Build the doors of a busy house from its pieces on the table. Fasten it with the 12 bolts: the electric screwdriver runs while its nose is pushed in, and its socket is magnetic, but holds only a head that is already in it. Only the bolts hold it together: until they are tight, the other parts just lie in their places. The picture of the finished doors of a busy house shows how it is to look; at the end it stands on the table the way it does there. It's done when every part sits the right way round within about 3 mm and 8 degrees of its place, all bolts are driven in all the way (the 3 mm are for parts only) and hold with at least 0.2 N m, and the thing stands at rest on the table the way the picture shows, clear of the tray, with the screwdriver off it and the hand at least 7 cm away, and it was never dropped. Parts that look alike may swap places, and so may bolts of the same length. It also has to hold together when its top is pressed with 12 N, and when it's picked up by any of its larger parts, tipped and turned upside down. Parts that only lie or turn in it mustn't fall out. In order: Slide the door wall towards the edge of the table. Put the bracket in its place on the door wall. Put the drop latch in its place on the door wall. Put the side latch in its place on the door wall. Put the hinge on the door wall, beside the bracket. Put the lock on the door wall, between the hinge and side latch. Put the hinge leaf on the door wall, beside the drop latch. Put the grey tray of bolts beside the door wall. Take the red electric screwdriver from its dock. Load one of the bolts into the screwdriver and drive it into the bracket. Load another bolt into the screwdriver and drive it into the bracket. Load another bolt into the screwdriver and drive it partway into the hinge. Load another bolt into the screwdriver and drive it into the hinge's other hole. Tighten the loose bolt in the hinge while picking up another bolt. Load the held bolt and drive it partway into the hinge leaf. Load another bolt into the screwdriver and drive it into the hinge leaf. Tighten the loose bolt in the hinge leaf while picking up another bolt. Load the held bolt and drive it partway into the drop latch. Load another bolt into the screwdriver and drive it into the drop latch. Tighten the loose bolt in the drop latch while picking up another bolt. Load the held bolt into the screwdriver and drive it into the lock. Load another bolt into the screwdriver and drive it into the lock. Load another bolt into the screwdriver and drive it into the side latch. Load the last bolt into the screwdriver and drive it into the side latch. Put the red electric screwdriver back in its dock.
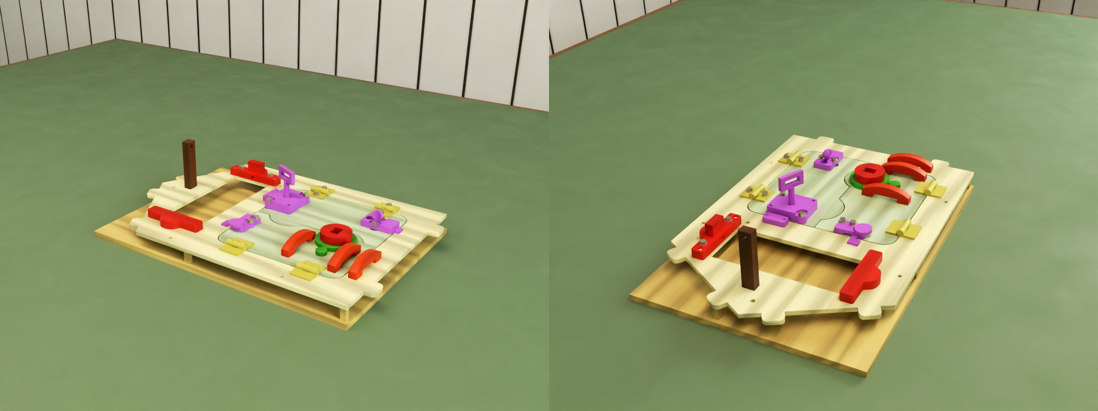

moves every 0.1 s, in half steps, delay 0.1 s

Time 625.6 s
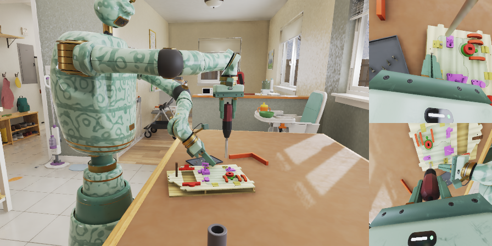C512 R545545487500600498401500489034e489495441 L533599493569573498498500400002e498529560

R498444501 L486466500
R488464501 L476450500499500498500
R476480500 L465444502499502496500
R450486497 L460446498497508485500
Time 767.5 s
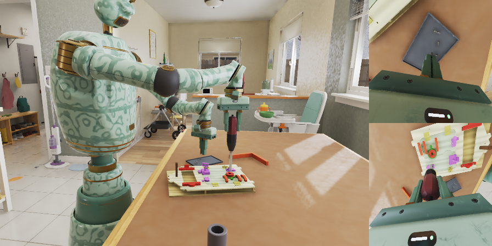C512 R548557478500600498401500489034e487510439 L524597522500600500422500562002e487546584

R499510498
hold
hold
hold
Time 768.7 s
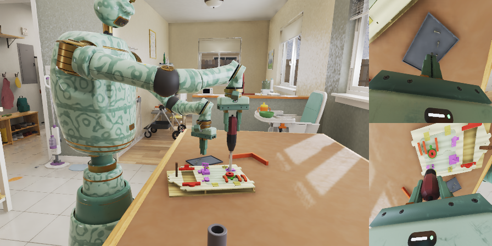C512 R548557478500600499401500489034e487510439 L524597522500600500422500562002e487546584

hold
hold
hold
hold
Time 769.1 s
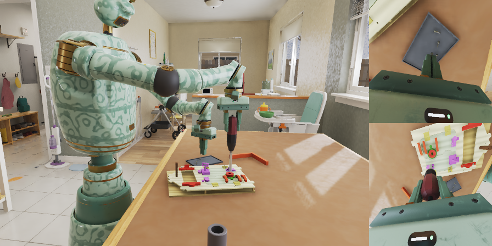C512 R548557478500600499401500489034e487510439 L524597522500600500422500562002e487546584

hold
hold
hold
hold
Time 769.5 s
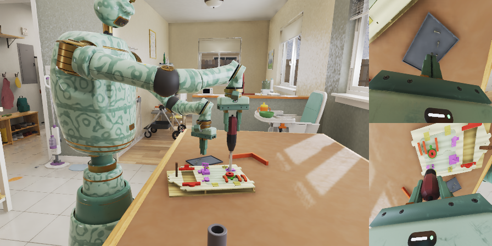C512 R548557478500600499401500489034e487510439 L524597522500600500422500562002e487546584

hold
hold
hold
hold
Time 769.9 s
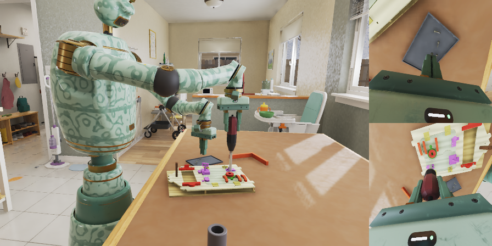C512 R548557478500600499401500489034e487510439 L524597522500600500422500562002e487546584

hold
hold
hold
hold
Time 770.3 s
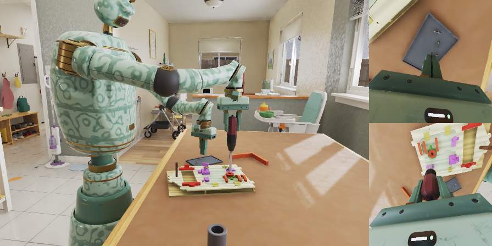C512 R548557478500600499401500489034e487510439 L524597522500600500422500562002e487546584

hold
hold
hold
hold
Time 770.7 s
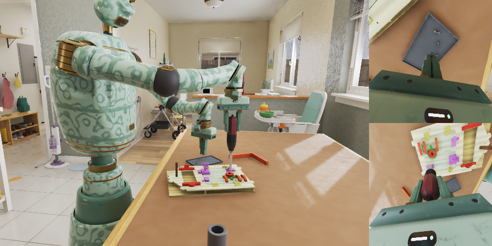C512 R548557478500600499401500489034e487510439 L524597522500600500422500562002e487546584

hold
hold
hold
hold
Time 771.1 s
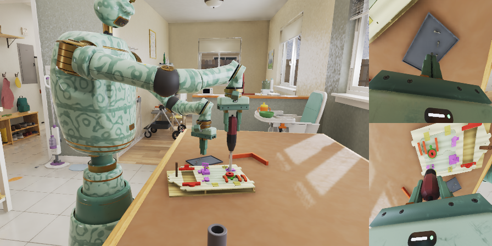C512 R548557478500600499401500489034e487510439 L524597522500600500422500562002e487546584

hold
hold
hold
hold
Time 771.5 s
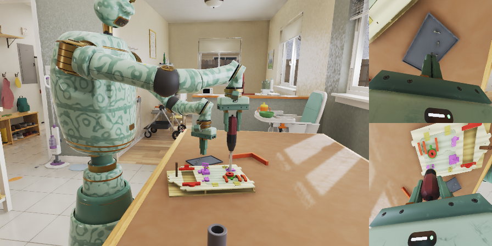C512 R548557478500600499401500489034e487510439 L524597522500600500422500562002e487546584

hold
hold
hold
hold
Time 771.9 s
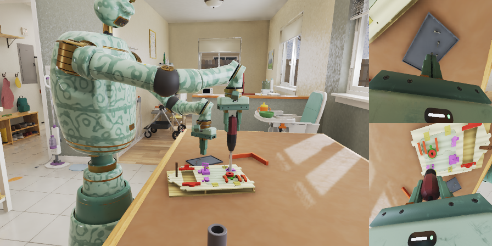C512 R548557478500600499401500489034e487510439 L524597522500600500422500562002e487546584

hold
hold
hold
hold
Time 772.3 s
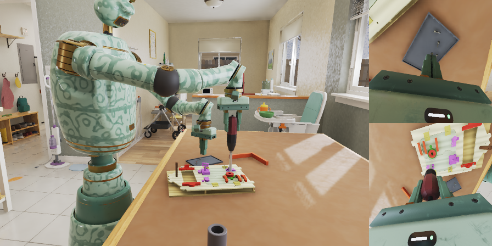C512 R548557478500600499401500489034e487510439 L524597522500600500422500562002e487546584

hold
hold
hold
hold
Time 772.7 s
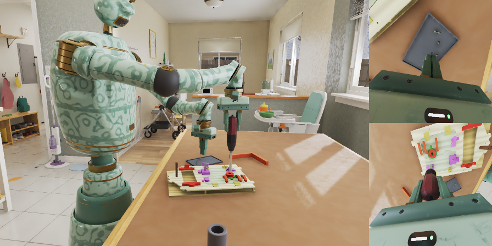C512 R548557478500600499401500489034e487510439 L524597522500600500422500562002e487546584

hold
hold
hold
hold
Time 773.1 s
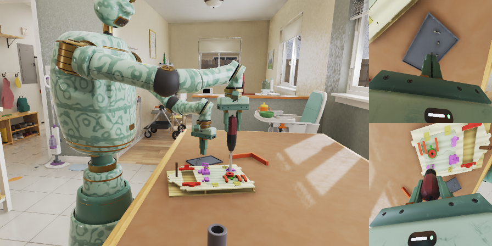C512 R548557478500600499401500489034e487510439 L524597522500600500422500562002e487546584

hold
hold
hold
hold
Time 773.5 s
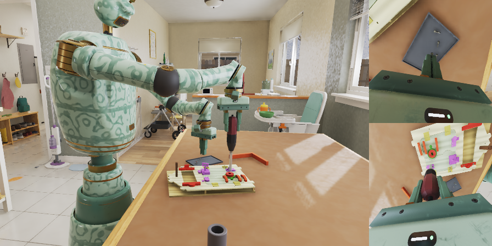C512 R548557478500600499401500489034e487510439 L524597522500600500422500562002e487546584

hold
hold
hold
hold
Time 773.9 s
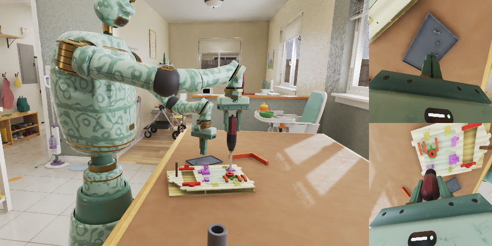C512 R548557478500600499401500489034e487510439 L524597522500600500422500562002e487546584

hold
hold
hold
hold
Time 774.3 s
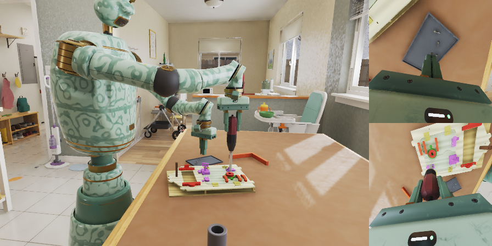C512 R548557478500600499401500489034e487510439 L524597522500600500422500562002e487546584

hold
hold
hold
hold
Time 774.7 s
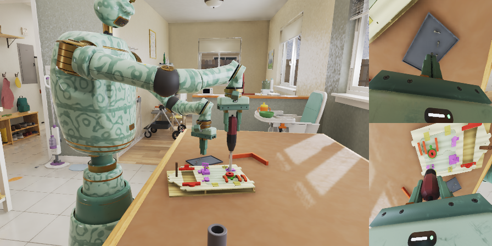C512 R548557478500600499401500489034e487510439 L524597522500600500422500562002e487546584

hold
hold
hold
hold
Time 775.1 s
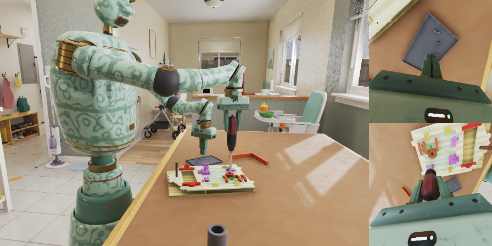C512 R548557478500600499401500489034e487510439 L524597522500600500422500562002e487546584

hold
hold
hold
hold
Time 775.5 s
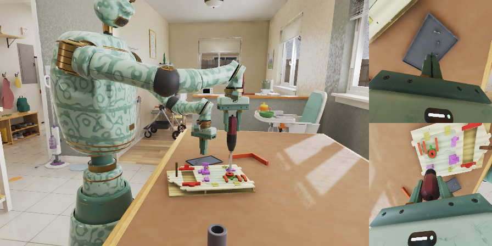C512 R548557478500600499401500489034e487510439 L524597522500600500422500562002e487546584

hold
hold
hold
hold
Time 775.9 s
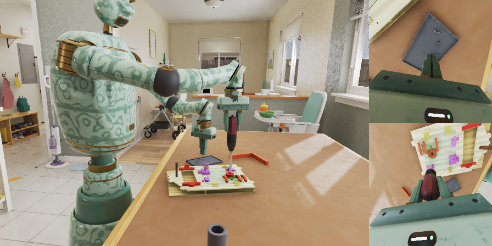C512 R548557478500600499401500489034e487510439 L524597522500600500422500562002e487546584

hold
hold
hold
hold
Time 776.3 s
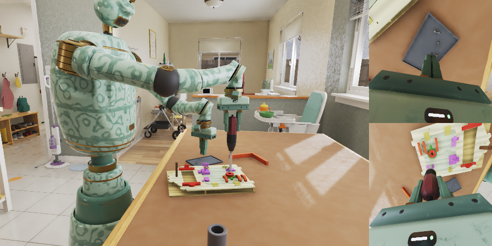C512 R548557478500600499401500489034e487510439 L524597522500600500422500562002e487546584

hold
hold
hold
hold
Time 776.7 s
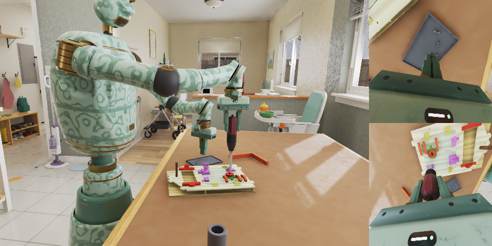C512 R548557478500600499401500489034e487510439 L524597522500600500422500562002e487546584

hold
hold
hold
hold
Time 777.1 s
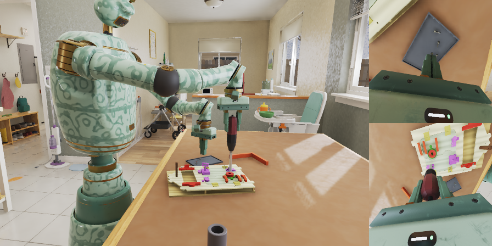C512 R548557478500600499401500489034e487510439 L524597522500600500422500562002e487546584

hold
hold
hold
hold
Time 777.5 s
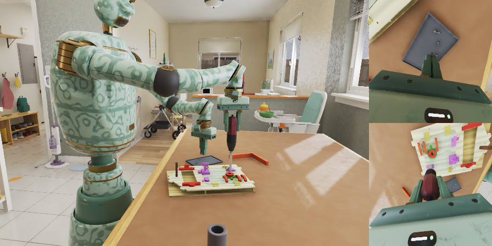C512 R548557478500600499401500489034e487510439 L524597522500600500422500562002e487546584

hold
hold
hold
hold
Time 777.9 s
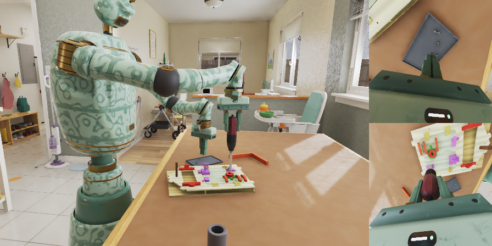C512 R548557478500600499401500489034e487510439 L524597522500600500422500562002e487546584

hold
hold
hold
hold
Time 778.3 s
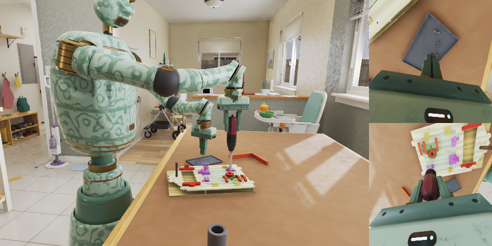C512 R548557478500600499401500489034e487510439 L524597522500600500422500562002e487546584

hold
hold
hold
hold
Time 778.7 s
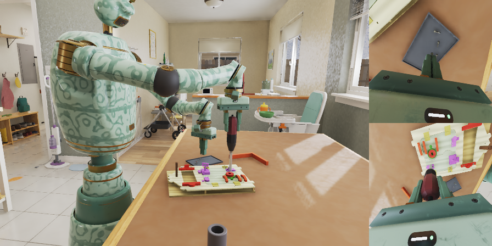C512 R548557478500600499401500489034e487510439 L524597522500600500422500562002e487546584

hold
hold
hold
hold
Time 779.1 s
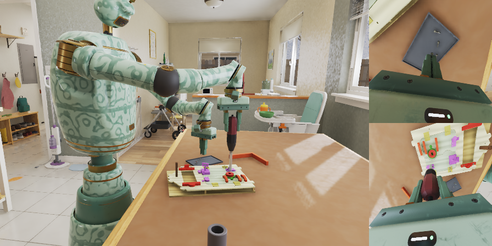C512 R548557478500600499401500489034e487510439 L524597522500600500422500562002e487546584

hold
hold
hold
hold
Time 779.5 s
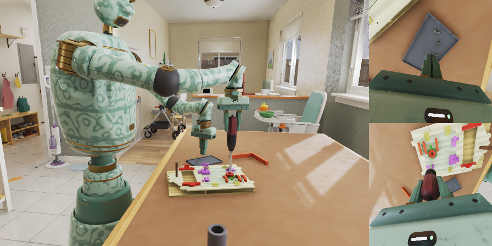C512 R548557478500600499401500489034e487510439 L524597522500600500422500562002e487546584

hold
hold
hold
hold
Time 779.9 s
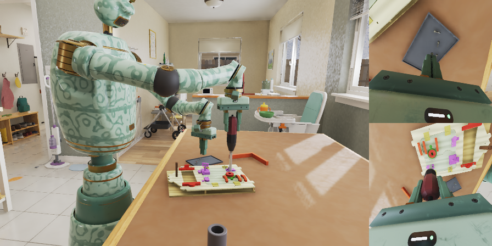C512 R548557478500600499401500489034e487510439 L524597522500600500422500562002e487546584

hold
hold
hold
hold
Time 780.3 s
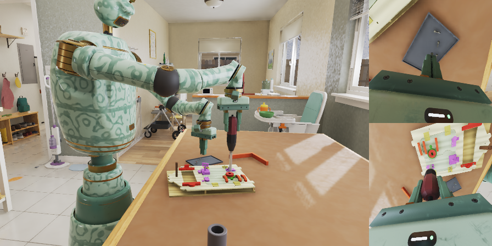C512 R548557478500600499401500489034e487510439 L524597522500600500422500562002e487546584

hold
hold
hold
hold
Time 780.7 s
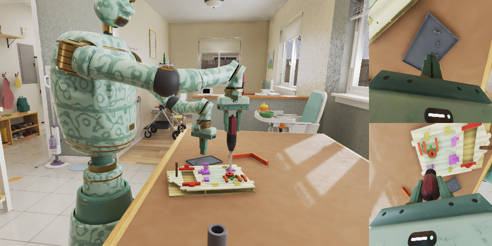C512 R548557478500600499401500489034e487510439 L524597522500600500422500562002e487546584

hold
hold
hold
hold
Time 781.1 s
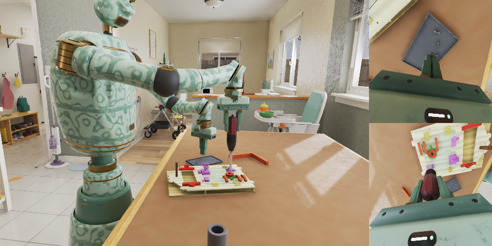C512 R548557478500600499401500489034e487510439 L524597522500600500422500562002e487546584

hold
hold
hold
hold
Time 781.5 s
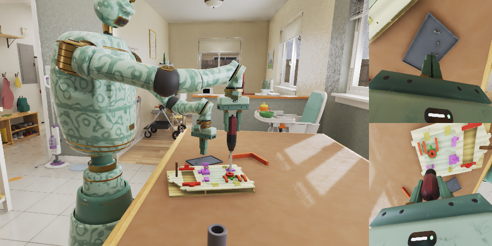C512 R548557478500600499401500489034e487510439 L524597522500600500422500562002e487546584

hold
hold
hold
hold
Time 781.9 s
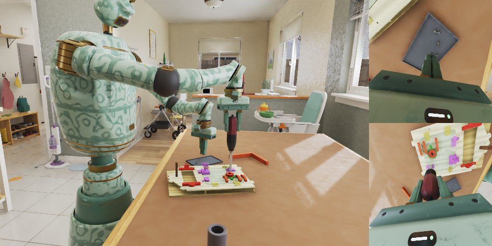C512 R548557478500600499401500489034e487510439 L524597522500600500422500562002e487546584

hold
hold
hold
hold
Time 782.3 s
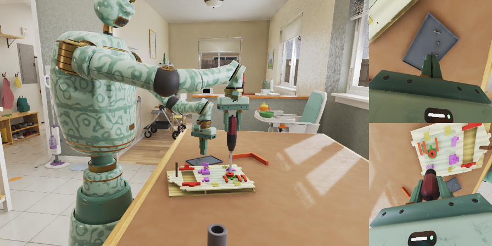C512 R548557478500600499401500489034e487510439 L524597522500600500422500562002e487546584

hold
hold
hold
hold
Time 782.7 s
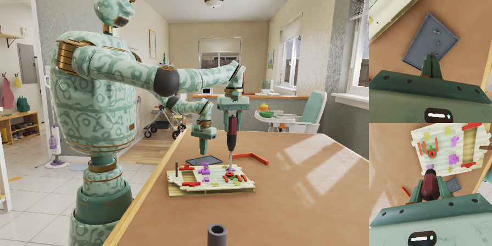C512 R548557478500600499401500489034e487510439 L524597522500600500422500562002e487546584

hold
hold
hold
hold
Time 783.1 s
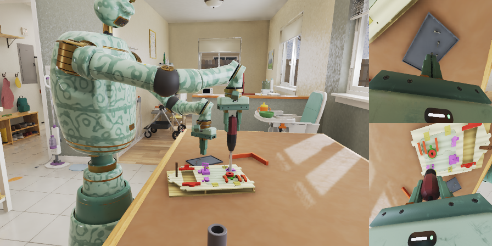C512 R548557478500600499401500489034e487510439 L524597522500600500422500562002e487546584

hold
hold
hold
hold
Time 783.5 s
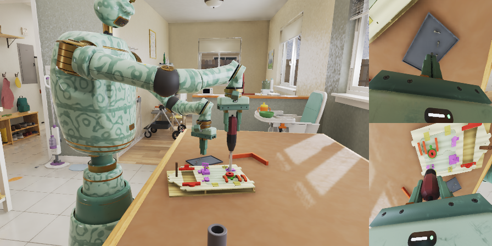C512 R548557478500600499401500489034e487510439 L524597522500600500422500562002e487546584

hold
hold
hold
hold
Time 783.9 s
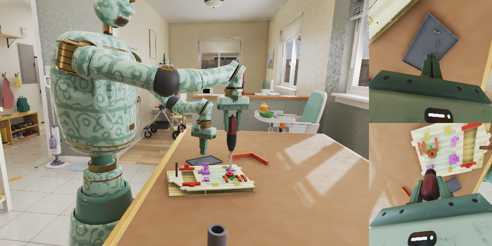C512 R548557478500600499401500489034e487510439 L524597522500600500422500562002e487546584

hold
hold
hold
hold
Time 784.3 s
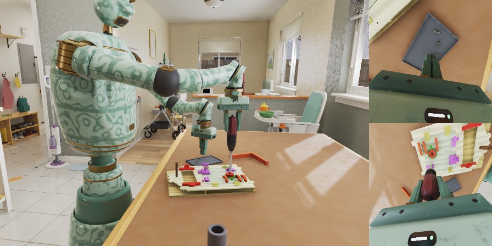C512 R548557478500600499401500489034e487510439 L524597522500600500422500562002e487546584

hold
hold
hold
hold
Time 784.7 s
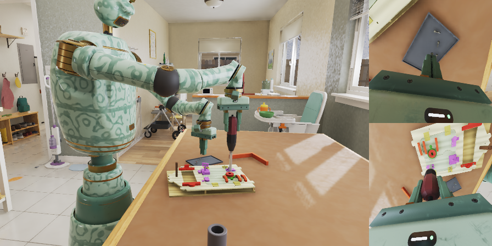C512 R548557478500600499401500489034e487510439 L524597522500600500422500562002e487546584

hold
hold
hold
hold
